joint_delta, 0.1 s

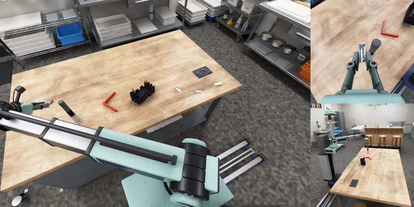R joints -49 91 155 162 -44 -91 -90, 681 478 258, 52 -47 -71, -66 -75 0, 17. Torso joints 680. Base. Camera 20 138 899, 52 -25 -82, -44 -90 0

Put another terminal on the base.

R539546487487554475459483
